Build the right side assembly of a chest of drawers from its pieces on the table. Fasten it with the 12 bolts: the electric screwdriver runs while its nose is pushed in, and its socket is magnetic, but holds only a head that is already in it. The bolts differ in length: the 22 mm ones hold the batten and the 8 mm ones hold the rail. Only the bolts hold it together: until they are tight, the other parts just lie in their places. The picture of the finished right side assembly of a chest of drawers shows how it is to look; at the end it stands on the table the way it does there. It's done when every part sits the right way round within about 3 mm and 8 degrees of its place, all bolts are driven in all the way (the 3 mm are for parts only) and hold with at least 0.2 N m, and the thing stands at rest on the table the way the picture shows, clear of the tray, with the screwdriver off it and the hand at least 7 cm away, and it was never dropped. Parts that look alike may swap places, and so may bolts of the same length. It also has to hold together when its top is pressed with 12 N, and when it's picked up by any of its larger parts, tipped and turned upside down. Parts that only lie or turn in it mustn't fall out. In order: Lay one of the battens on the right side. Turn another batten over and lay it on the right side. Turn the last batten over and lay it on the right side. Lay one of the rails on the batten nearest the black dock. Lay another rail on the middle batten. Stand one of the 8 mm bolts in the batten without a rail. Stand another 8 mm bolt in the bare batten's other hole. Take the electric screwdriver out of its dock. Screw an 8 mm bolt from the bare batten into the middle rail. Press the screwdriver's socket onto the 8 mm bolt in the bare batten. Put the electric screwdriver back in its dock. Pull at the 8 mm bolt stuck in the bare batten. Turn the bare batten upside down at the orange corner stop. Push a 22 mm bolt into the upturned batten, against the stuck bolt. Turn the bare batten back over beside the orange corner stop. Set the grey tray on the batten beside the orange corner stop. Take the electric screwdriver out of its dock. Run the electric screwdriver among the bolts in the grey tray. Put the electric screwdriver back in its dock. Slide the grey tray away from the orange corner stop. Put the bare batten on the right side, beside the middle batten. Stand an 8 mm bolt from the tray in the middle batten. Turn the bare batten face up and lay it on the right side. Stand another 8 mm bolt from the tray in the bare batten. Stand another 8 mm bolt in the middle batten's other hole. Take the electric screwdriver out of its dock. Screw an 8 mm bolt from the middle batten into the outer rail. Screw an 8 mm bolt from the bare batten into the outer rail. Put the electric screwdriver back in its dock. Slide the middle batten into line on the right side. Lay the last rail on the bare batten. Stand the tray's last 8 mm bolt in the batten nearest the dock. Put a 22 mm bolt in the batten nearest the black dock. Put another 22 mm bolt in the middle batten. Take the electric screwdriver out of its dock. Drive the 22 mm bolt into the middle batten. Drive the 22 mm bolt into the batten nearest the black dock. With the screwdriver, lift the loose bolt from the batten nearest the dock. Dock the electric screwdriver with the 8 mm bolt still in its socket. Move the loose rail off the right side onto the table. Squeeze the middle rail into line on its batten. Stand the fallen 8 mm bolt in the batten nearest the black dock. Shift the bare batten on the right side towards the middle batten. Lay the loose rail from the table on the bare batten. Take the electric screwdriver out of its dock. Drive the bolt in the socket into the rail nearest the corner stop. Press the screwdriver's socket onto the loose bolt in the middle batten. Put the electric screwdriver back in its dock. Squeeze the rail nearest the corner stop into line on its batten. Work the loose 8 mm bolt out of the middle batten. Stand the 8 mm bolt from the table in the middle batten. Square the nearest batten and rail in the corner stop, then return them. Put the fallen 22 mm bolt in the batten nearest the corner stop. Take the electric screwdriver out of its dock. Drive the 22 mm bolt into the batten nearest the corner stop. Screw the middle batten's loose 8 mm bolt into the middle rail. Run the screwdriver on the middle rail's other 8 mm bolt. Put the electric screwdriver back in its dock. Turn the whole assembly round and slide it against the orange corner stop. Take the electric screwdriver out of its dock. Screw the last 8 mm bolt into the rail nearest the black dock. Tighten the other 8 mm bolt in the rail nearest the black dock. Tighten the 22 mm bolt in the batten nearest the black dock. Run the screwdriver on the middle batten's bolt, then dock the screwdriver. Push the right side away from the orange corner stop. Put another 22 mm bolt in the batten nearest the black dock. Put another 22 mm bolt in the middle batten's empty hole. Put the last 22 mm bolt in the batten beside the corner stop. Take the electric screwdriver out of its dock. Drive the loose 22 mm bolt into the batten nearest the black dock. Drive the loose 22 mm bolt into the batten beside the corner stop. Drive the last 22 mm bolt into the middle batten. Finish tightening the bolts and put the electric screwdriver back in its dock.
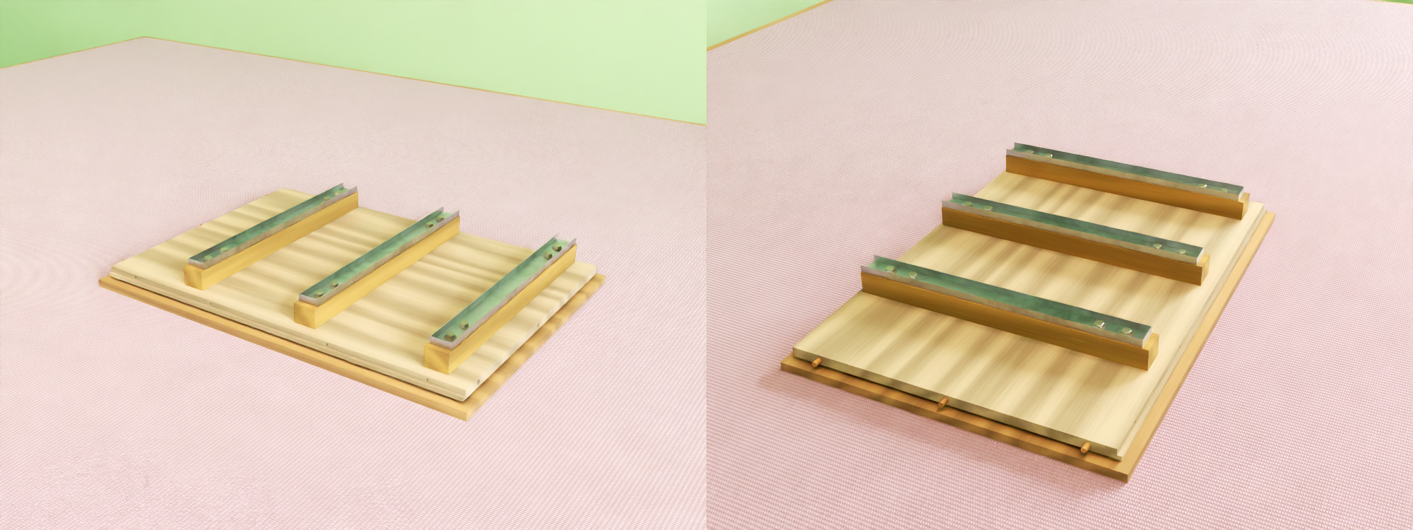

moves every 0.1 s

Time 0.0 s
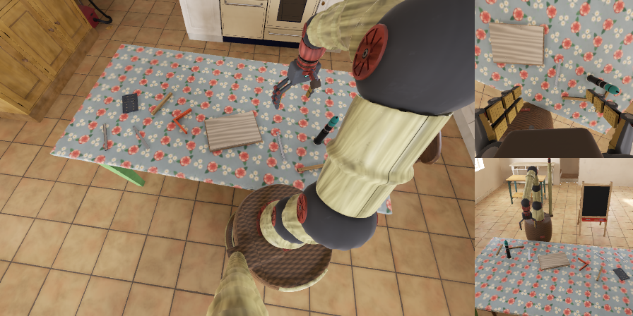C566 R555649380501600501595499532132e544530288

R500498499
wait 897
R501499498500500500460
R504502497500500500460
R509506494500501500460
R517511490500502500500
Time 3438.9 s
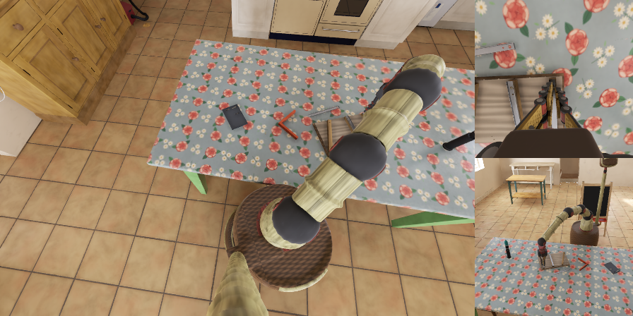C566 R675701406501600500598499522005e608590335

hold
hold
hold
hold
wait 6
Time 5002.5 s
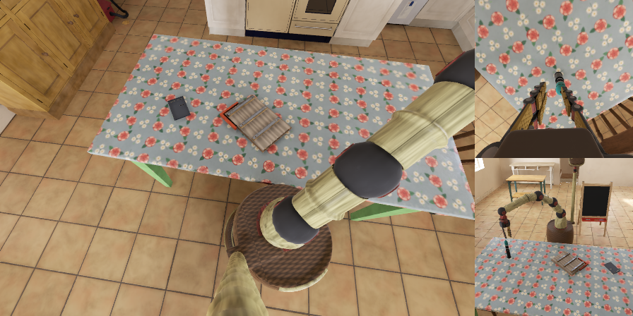C566 R682642376500600500569500573029e603559312

R454479499500489500466
R449479499500488500500
R448481500500488500500
R449486500500488501500
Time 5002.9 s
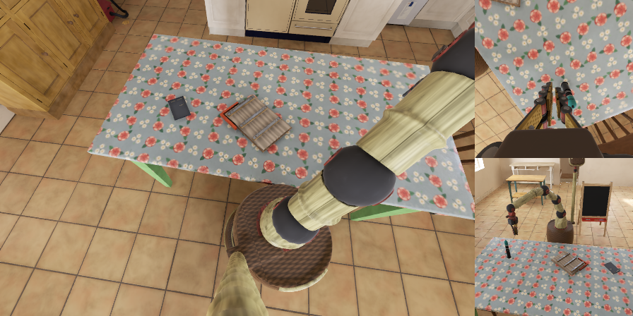C566 R661634377501600500555499584001e588546307

R450492500500488501500
R450503500500488501500
R449511500500488501500
R449516499500488501500
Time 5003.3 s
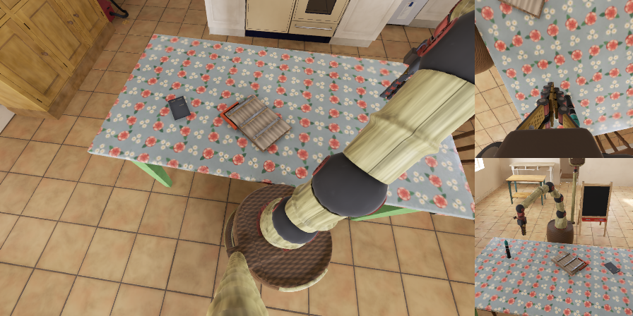C566 R643636377501600500541500591000e575539302

R449517499500488501500
R448518500500489501500
R448517501500488501500
R448518501500488501500
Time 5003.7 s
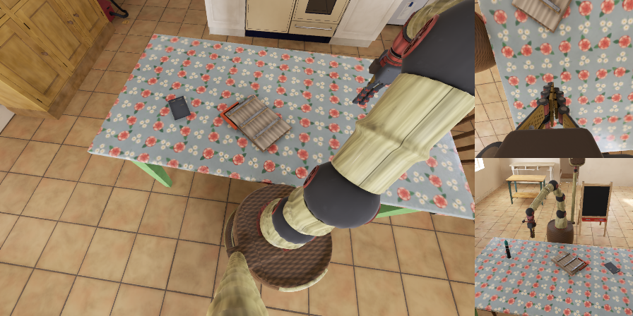C566 R618645378501600500522500598000e565536298

R448519501501488500500
R448520499501488500500
R448519498500488501500
R448519499500488501500
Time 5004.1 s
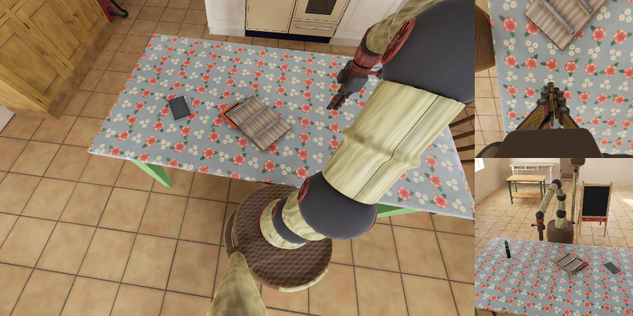C566 R596654378501600500505500600000e557535295

R448519500500488501500
R448518498500488501500
R448517498501488501500
R449518498501488501500
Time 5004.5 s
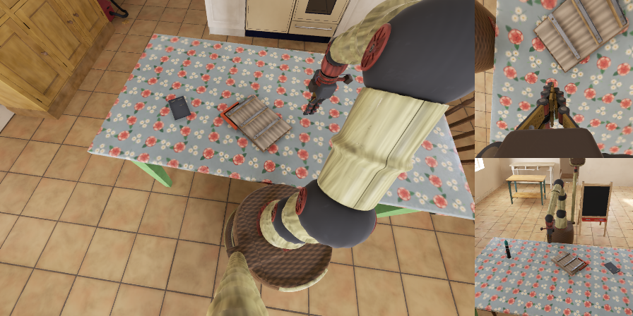C566 R577662378501600500489500599000e551535294

R449517499501488501500
R449518500500488501500
R449518501500488501500
R450518501501488501500
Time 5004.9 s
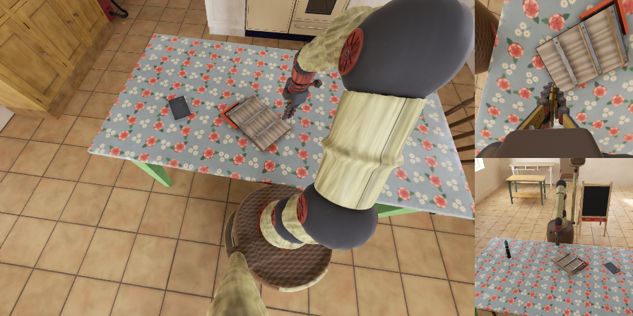C566 R553671378501600500469500595000e545536296

R451519500501488502500
R450519499500488502500
R450519500500488501500
R449519500500488501500
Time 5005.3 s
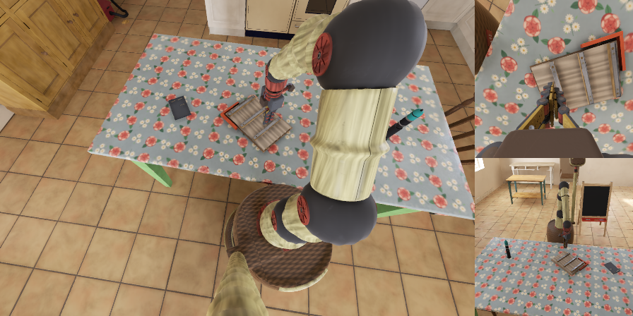C566 R531680378501600501453500588000e539538301

R449519500501488501500
R449518500501488501500
R451518501501489502500
R458520500500491502500
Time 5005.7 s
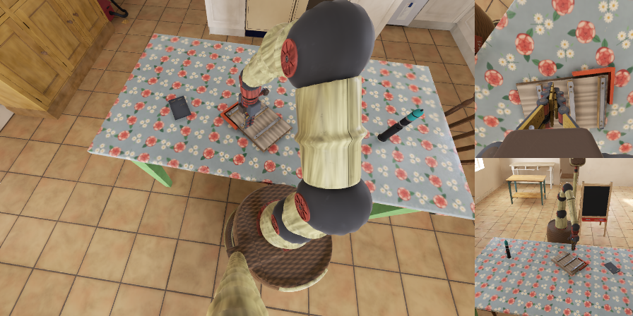C566 R510689378501600501439500579000e530542307

R467520500500492501500
R478518501500495501500
R487517501501497502500
R495513501
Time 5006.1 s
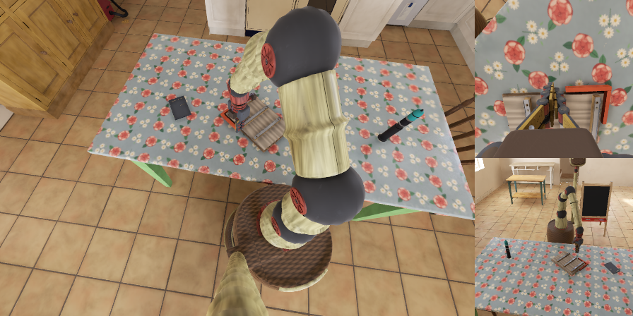C566 R501697377500600501433499574000e525547313

R499508500
R501503500
R501501500500500500500
hold
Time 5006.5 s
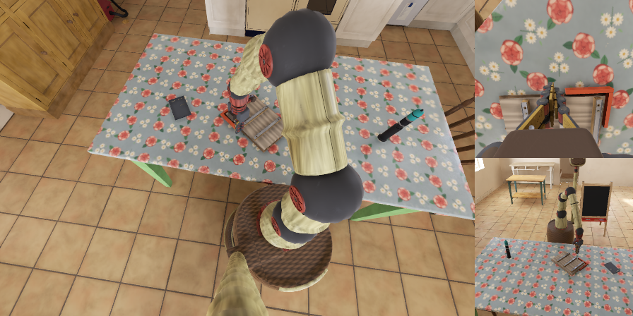C566 R501699378500600501433499574000e524549315

R500499500
hold
hold
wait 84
R502501500
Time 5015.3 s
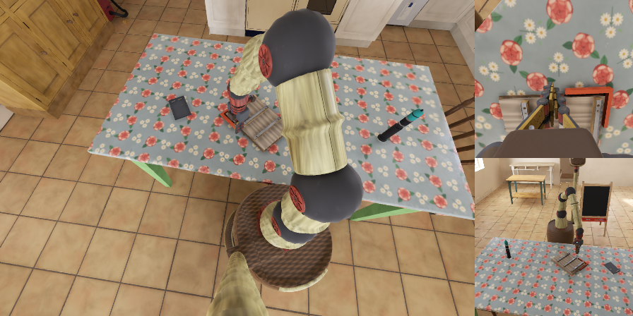C566 R501699378500600501433499574000e524549315

R502503500
R502508500
R502513501
R503516501
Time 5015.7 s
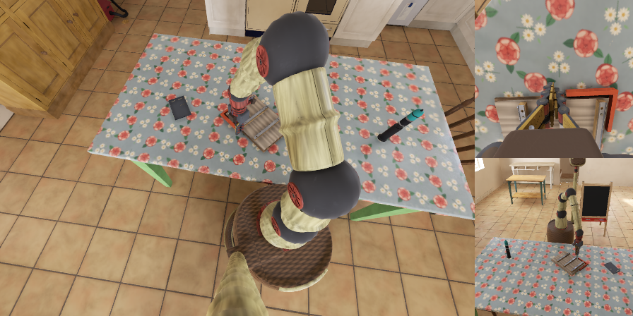C566 R501704378500600501433499574000e523551317

R502515501
R502513500
R502510500
R502506501
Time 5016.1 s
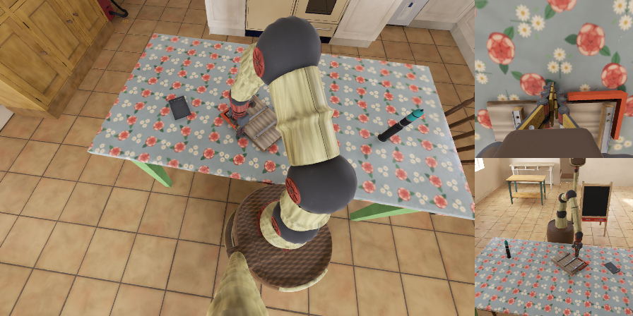C566 R502710379500600501433499574000e522554321

R502503501
R504500501
R505499502
R506498503
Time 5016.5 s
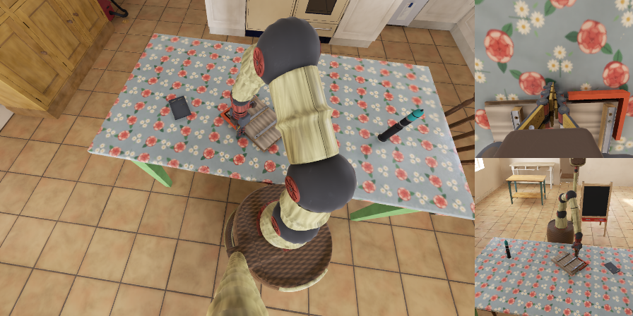C566 R503711380500600501433499574000e523555322

R507498506
R509499507
R509499508
R509499508
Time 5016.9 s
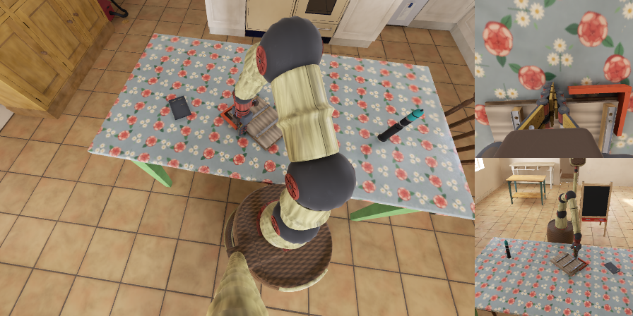C566 R506711382500600501433499574000e524556324

R509499508
R510499508
R510499507
R509499507
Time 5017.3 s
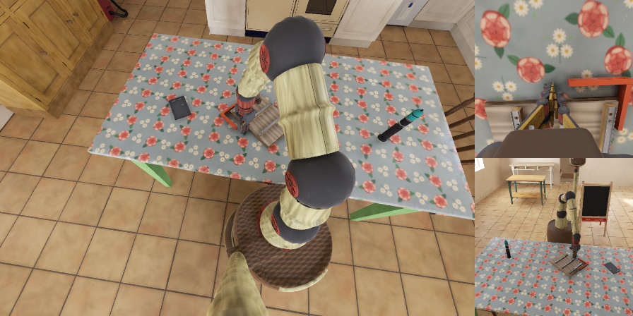C566 R509711385500600501433499574000e525556325

R508499506
R507499505
R506499504
hold
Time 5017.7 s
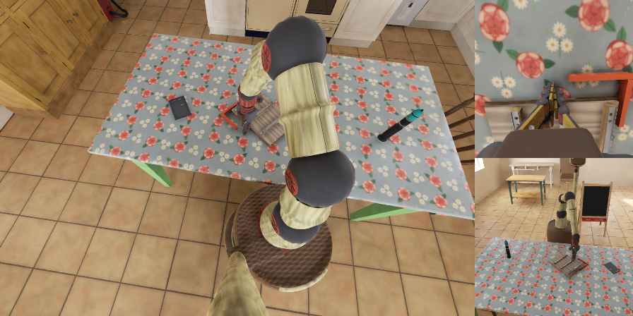C566 R511711387500600501433499574000e526557326

hold
hold
hold
hold
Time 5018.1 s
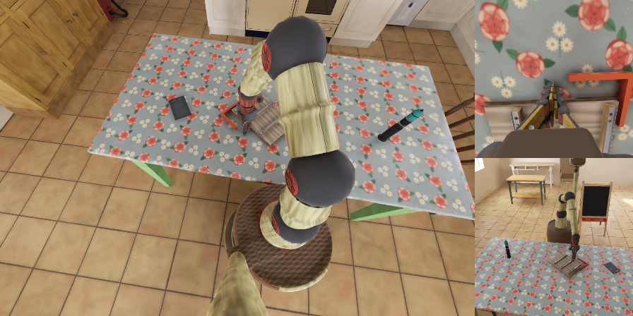C566 R511711387500600501433499574000e526557326

hold
hold
hold
hold
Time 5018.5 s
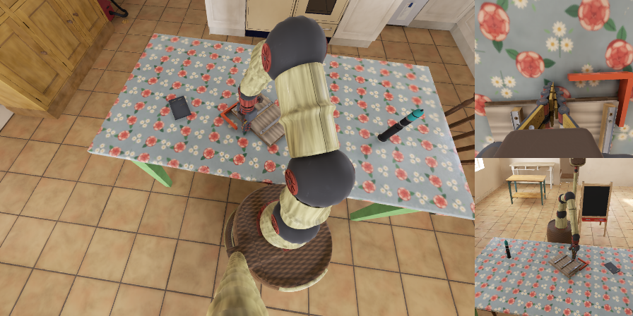C566 R511711387500600501433499574000e526557326

R501497500
R500495500
R500491499
R499486498
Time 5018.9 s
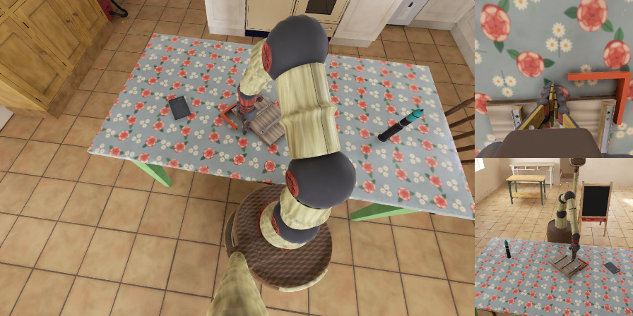C566 R510709386500600501433499574000e526556325

R499483498
R501480500
R503478502500500500520
R507480507
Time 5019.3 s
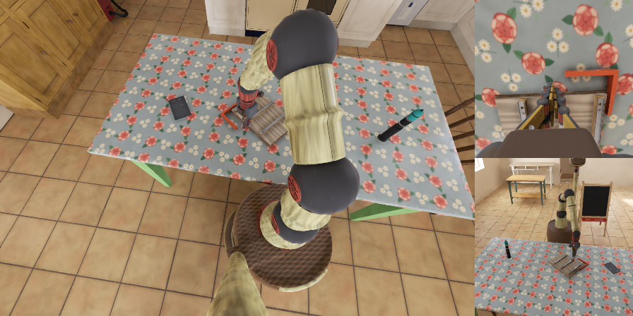C566 R510701387500600502433499574000e527552321

R511484511
R515488517
R517491520
R518493522
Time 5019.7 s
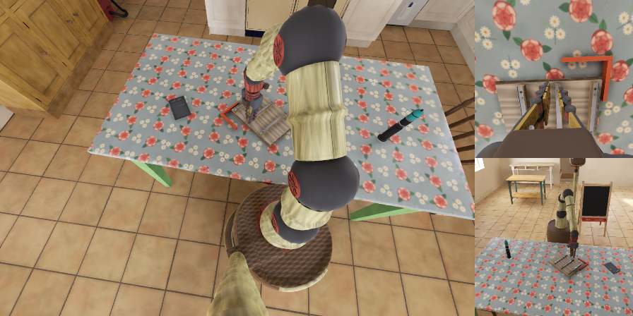C566 R517697395500600501433499574020e530551322

R518494522
R516494520
R513495516
R509497510
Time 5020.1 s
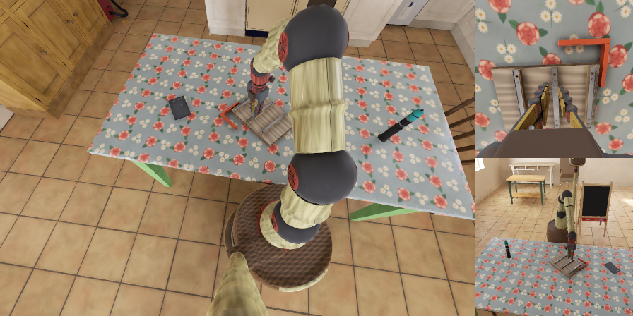C566 R523695403500600501433499574020e533553326

R505498506
R502498502
hold
hold
hold
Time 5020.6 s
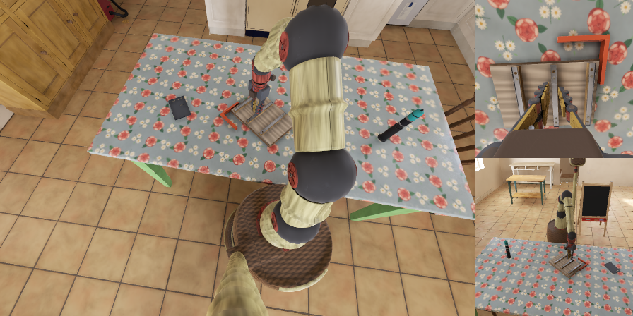C566 R523695404500600501433499574020e534554327

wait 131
R501498499
R501496499
R500493499
R500488499
R500484499
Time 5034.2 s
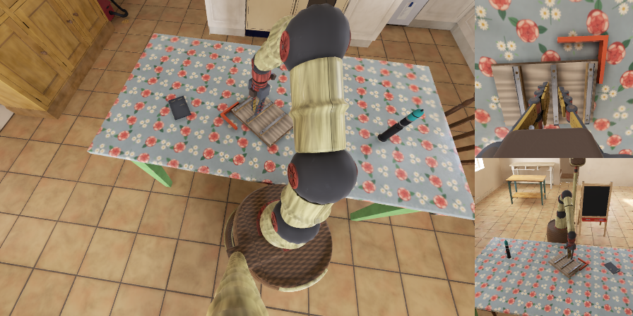C566 R523693404500600501433499574020e534553326

R500481500
R499482500
R500486499
R500491499
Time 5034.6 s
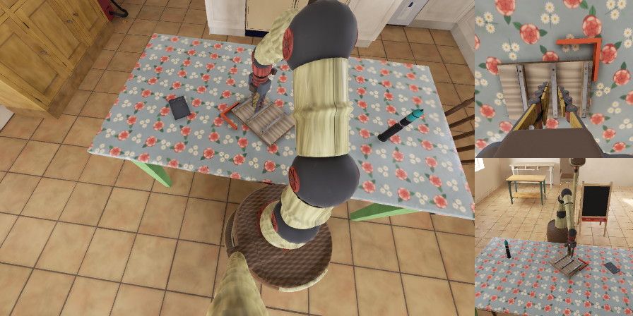C566 R523686404500600502433499574020e534550323

R501495499
hold
hold
hold
hold
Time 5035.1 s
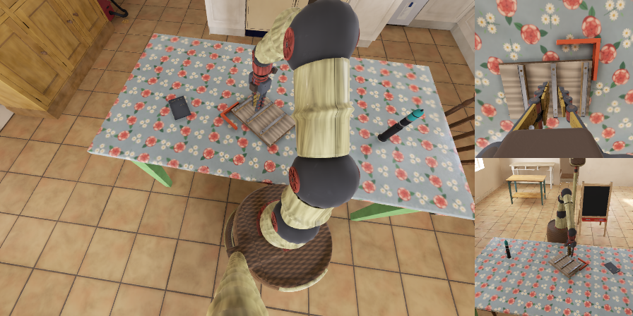C566 R523685404500600501433499574020e534549323

B501502500
B505509500
B510519500
B515528500
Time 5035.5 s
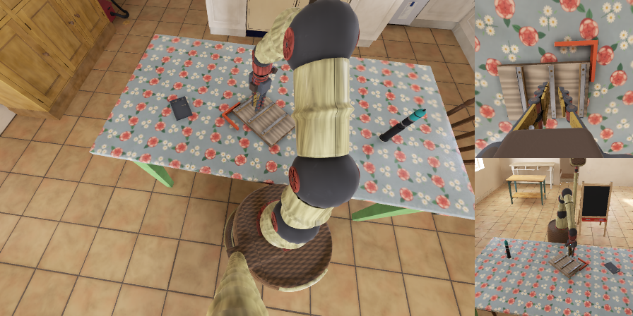C566 R522685404500600501433499574020e531550323

B520537500
R498498499500500500500 B524545500
B527552500
R500498499 B529556500
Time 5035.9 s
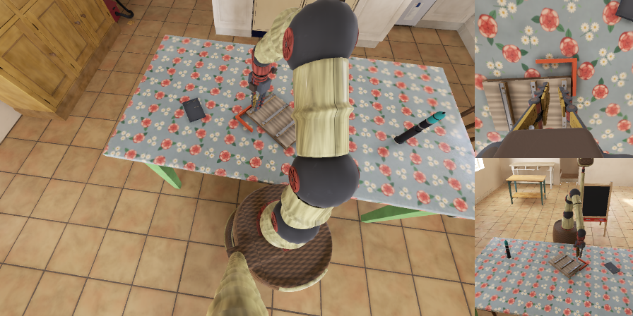C566 R522685404500600501433499574020e533550323

B531559500
B532560501
B531560501
B530557500
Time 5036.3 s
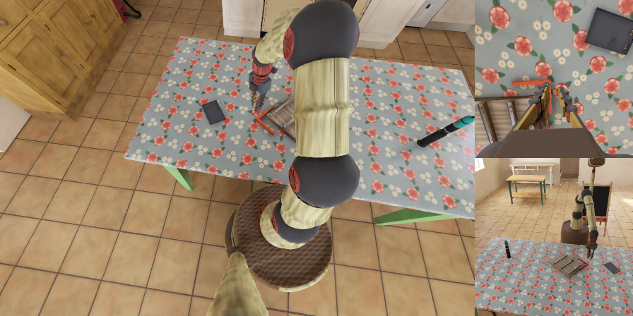C566 R523685404500600501433499574020e534550323

B528553500
B525547500
B521540500
B517532500
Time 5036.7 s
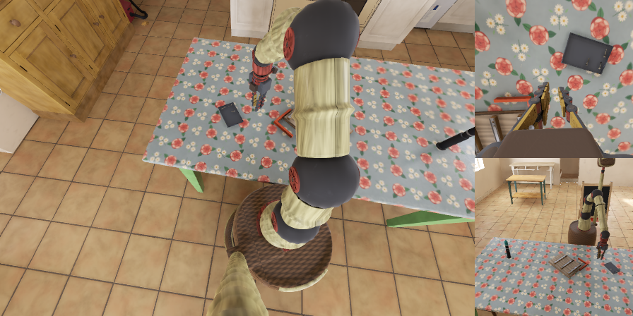C566 R524685404500600501433499574020e535549322

B512522500
B506512500
hold
hold
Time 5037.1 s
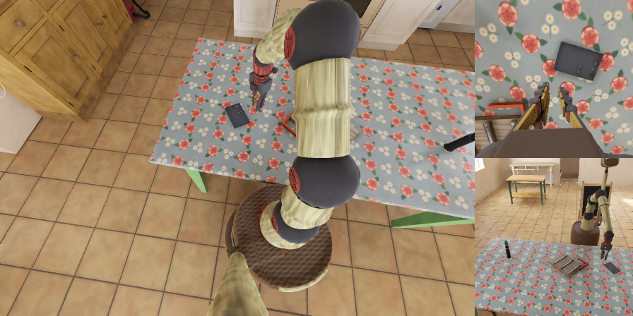C566 R524685404500600501433499574020e536549322

hold
hold
hold
hold
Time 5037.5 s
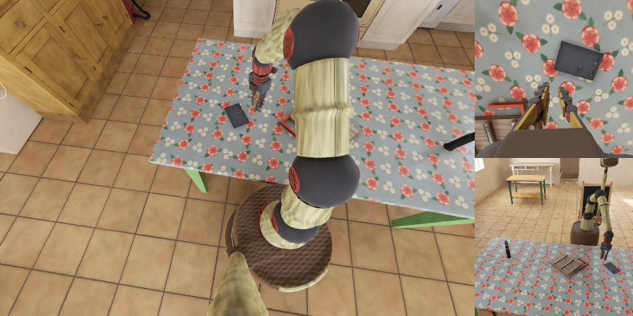C566 R523685404500600501433499574020e534550323

hold
hold
hold
hold
R500499499500500500491
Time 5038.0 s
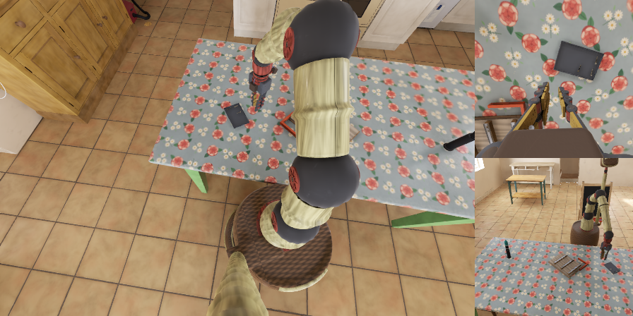C566 R523685404500600501433499574020e534549323

R497499499500501500500
R492499499500502500500
R484501499500504500500
R477503499500505500500
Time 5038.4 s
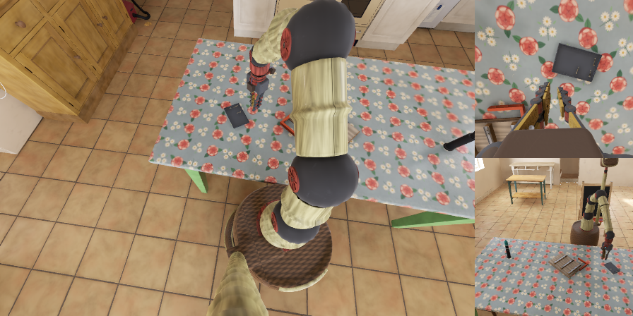C566 R521685404500600501435499576016e532550323

R468505500500507500500
R461507500500509500500
R457508500500510500500
R457507500501510501500
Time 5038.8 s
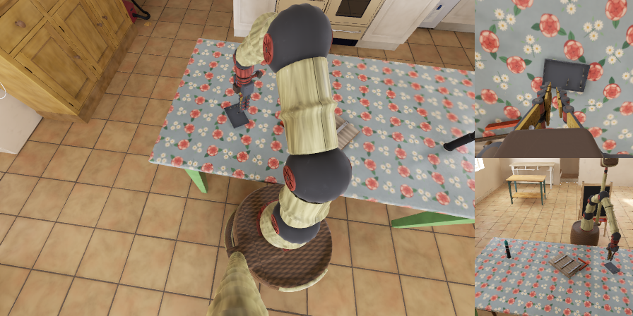C566 R504689404501600501445500584011e525553326

R461507499501510501500
R466509499500509501500
R475511499500506501500
R483511499500504501500
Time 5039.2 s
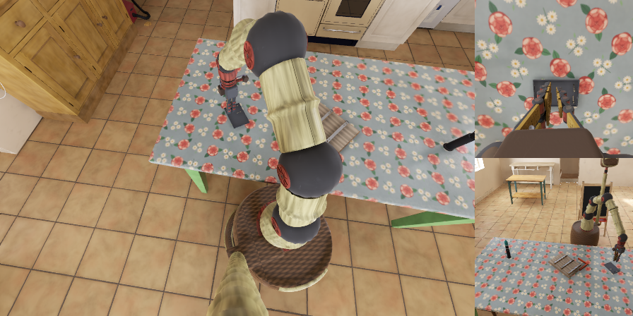C566 R489693404500600501456499590011e518557328

R491508498
R497505499501501501500
R501502500
hold
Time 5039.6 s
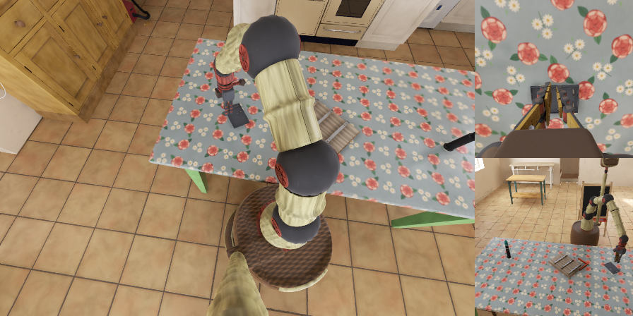C566 R486697404500600501458499591011e516559329

R501498500500500500500
R501498499
hold
hold
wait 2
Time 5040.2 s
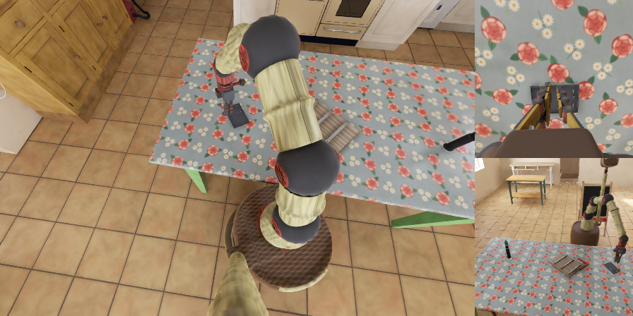C566 R486697404500600501458499591011e516559329

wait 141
R502499500500502500500
R503499500500507500500
R504499501500514500500
R505499502500523500500
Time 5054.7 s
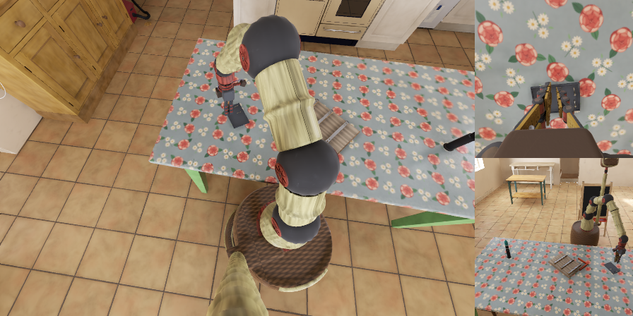C566 R487697404500600501468499595011e516559330

R506499503500532500500
R507500504500539500500
R508501505500543500500
R509501505500545500500
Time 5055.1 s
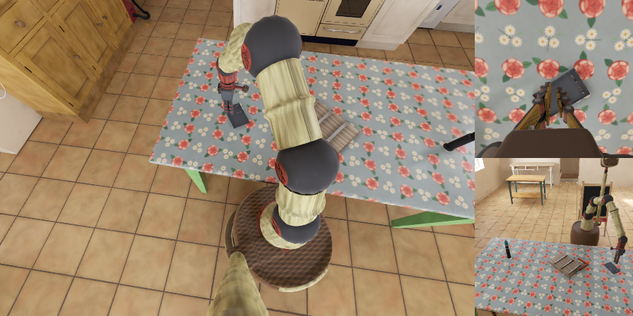C566 R490698407500600501522499598011e517560331

R510500505500546500500
R510500505501546500500
R510500505501546500500
R509500505500546500500
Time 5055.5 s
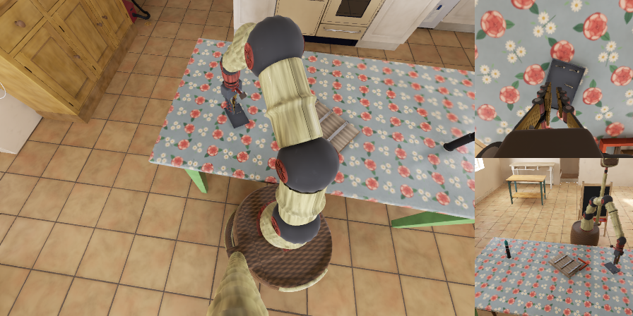C566 R494699409500600501579499562011e519560333

R509500505500546500500
R509500505500545500500
R509500505500545500500
R509501505501546500500
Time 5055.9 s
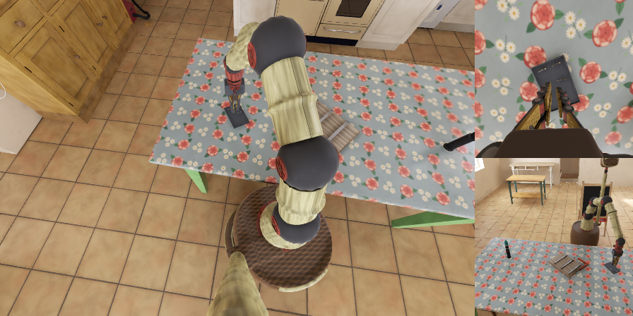C566 R498699412500600501600500499011e520562334

R510501505501546500500
R510501504500546500500
R509501504500544500500
R508503504500541500500
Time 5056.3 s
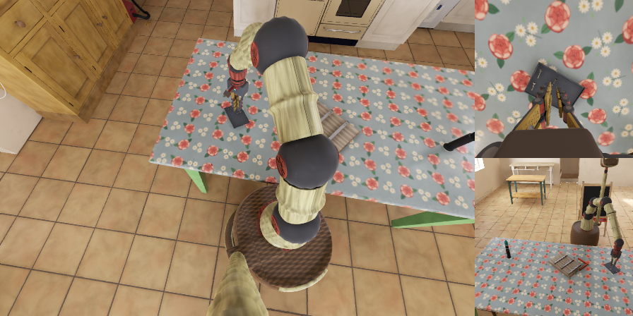C566 R501701413500600500578500437011e522563336

R507504503501535500500
R505505502501527500500
R503506501500517500500
R502505500500508500500
